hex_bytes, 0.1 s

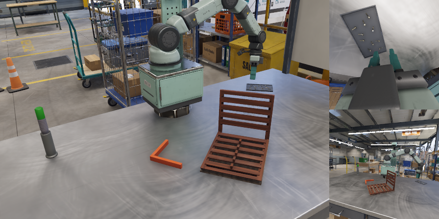R 475 578 1532, -8 98 -19, -32 -20 -92, 31. Camera 656, -3 44 90, 100 6 0

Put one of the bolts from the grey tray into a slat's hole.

7ED7FA8217CD8309A0E0E
